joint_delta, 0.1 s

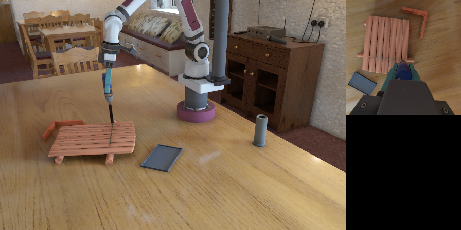R joints 1 14 114 -18 49 10, 382 -24 186, 17 -7 -98, -35 -94 1, 30. Camera 664 1038 550, -43 -81 -41, -88 47 -1

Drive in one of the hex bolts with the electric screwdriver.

R500501502500496502490
